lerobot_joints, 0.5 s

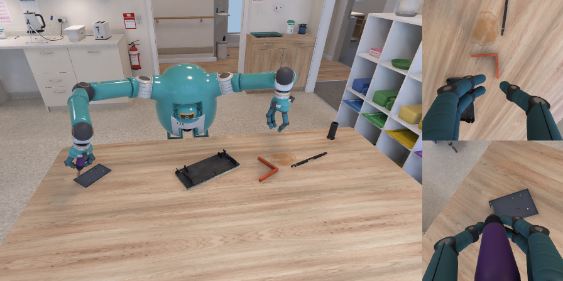R joints 117 81 -94 76 90 -106 -107, 513 -497 896, -31 -37 -87, -59 79 -13, 24, tips 0 -20 144, 12 21 146, -12 21 146. L joints 111 86 -58 87 -79 110 54, 522 379 1022, 0 0 -100, 91 41 0, 24, tips 0 21 145, 12 -20 147, -12 -20 147. Torso joints 373. Base. Camera 1442 -44 1586, -83 12 -55, 14 99 0
{"right_j1.pos": 116.8, "right_j2.pos": 80.6, "right_j3.pos": -94.4, "right_j4.pos": 75.6, "right_j5.pos": 90.2, "right_j6.pos": -105.7, "right_j7.pos": -107.5, "right_grip.pos": 19, "right_thumb_x.pos": 0.0, "right_thumb_y.pos": -20.5, "right_thumb_z.pos": 144.1, "right_index_x.pos": 11.5, "right_index_y.pos": 20.7, "right_index_z.pos": 145.6, "right_middle_x.pos": -11.5, "right_middle_y.pos": 21.0, "right_middle_z.pos": 145.6, "left_j1.pos": 111.4, "left_j2.pos": 86.1, "left_j3.pos": -57.8, "left_j4.pos": 86.9, "left_j5.pos": -78.7, "left_j6.pos": 110.4, "left_j7.pos": 54.2, "left_grip.pos": 19, "left_thumb_x.pos": 0.0, "left_thumb_y.pos": 20.9, "left_thumb_z.pos": 145.3, "left_index_x.pos": 11.5, "left_index_y.pos": -20.0, "left_index_z.pos": 146.5, "left_middle_x.pos": -11.5, "left_middle_y.pos": -19.8, "left_middle_z.pos": 146.7, "t1.pos": 372.8, "forward.pos": 0.0, "left.pos": 0.0, "turn_left.pos": 0.0}

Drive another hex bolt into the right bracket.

{"right_j1.pos": 120.8, "right_j2.pos": 62.3, "right_j3.pos": -113.1, "right_j4.pos": 76.5, "right_j5.pos": 86.6, "right_j6.pos": -108.7, "right_j7.pos": -102.7, "right_grip.pos": 8, "right_thumb_x.pos": 0.0, "right_thumb_y.pos": 6.6, "right_thumb_z.pos": 131.7, "right_index_x.pos": 11.5, "right_index_y.pos": -2.0, "right_index_z.pos": 135.9, "right_middle_x.pos": -11.5, "right_middle_y.pos": -3.6, "right_middle_z.pos": 134.9, "left_j1.pos": 109.8, "left_j2.pos": 85.8, "left_j3.pos": -55.5, "left_j4.pos": 87.0, "left_j5.pos": -79.3, "left_j6.pos": 111.1, "left_j7.pos": 54.4, "left_grip.pos": 19, "left_thumb_x.pos": 0.0, "left_thumb_y.pos": 21.6, "left_thumb_z.pos": 145.4, "left_index_x.pos": 11.5, "left_index_y.pos": -20.1, "left_index_z.pos": 146.5, "left_middle_x.pos": -11.5, "left_middle_y.pos": -20.6, "left_middle_z.pos": 146.8, "t1.pos": 373.5, "forward.pos": 0.0, "left.pos": -0.1, "turn_left.pos": 0.0}
